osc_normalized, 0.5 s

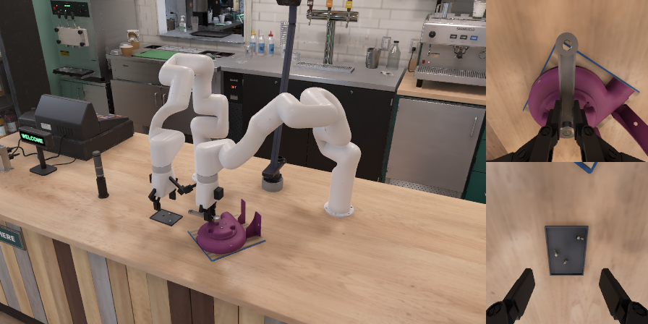R 432 -299 78, 0 0 -100, 100 -6 0, 89. L 463 -74 105, 0 1 -100, -100 5 0, 17. Camera 1584 590 962, -81 -38 -44, -43 90 0

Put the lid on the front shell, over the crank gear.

[0.000, 0.000, 0.000, 0.000, 0.000, 0.000, -1.00, -0.013, 0.001, 0.010, -0.003, -0.034, 0.002, 1.00]
